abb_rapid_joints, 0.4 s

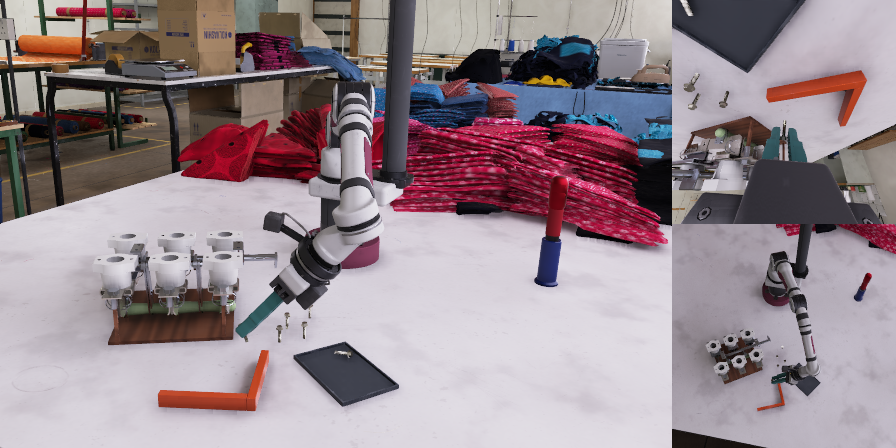R joints -26 68 55 -68 91 -77, 512 81 70, 11 -66 -75, 99 9 7, 11. Camera 1215 547 495, -87 -40 -30, -43 90 3
MoveAbsJ [-26.4,67.7,54.8,-67.9,91.0,-77.2], vmax, fine, tool0;
g_MoveTo 10.6;

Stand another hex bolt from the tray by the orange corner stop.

MoveAbsJ [-26.1,77.5,56.5,-91.6,94.7,-74.2], vmax, fine, tool0;
g_MoveTo 0.0;
